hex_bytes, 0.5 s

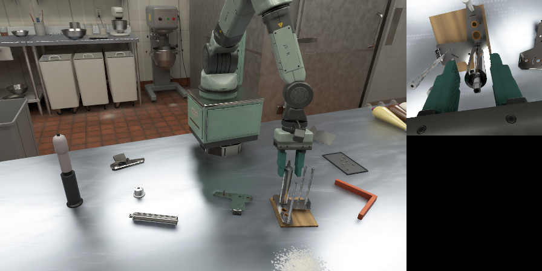R 255 440 665, 0 98 -19, -100 0 -1, 39. Camera 579, 1 44 90, 100 -1 0

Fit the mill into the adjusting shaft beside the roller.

835800702800800800A13
